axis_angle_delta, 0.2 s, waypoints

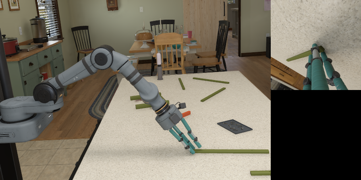R 814 -50 22, 57 -6 -82, -81 9 -58, 28. Base. Camera 711 -1275 631, -9 96 -27, 99 7 -8

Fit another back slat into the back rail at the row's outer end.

position: 0.0 0.0 -0.2; rotation: -0.14 -0.69 -0.71 0.1; gripper: 0.0
